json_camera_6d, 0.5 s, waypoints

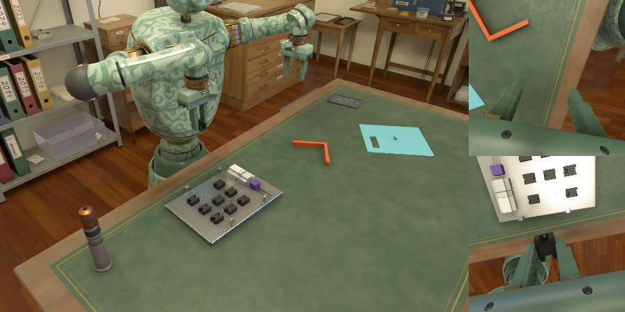R -104 -95 1066, 1 82 57, -67 43 -61, 24. L 228 -310 1374, 0 83 56, -74 -38 56, 60. Base. Camera 775, -1 -82 -57
{"right": {"position": [-0.104, -0.095, 1.066], "rotation": [0.742, 0.376, -0.555, -0.670, 0.426, -0.607], "gripper": 0.024}, "left": {"position": [0.228, -0.310, 1.374], "rotation": [-0.671, 0.420, -0.611, -0.741, -0.375, 0.557], "gripper": 0.060}, "base": [0.000, 0.000, 0.000]}

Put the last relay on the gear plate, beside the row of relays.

{"right": {"position": [-0.099, -0.045, 1.084], "rotation": [0.970, 0.130, -0.207, -0.244, 0.549, -0.799], "gripper": 0.000}, "left": {"position": [0.229, -0.310, 1.374], "rotation": [-0.673, 0.421, -0.608, -0.739, -0.377, 0.558], "gripper": 0.060}, "base": [0.000, 0.000, 0.000]}
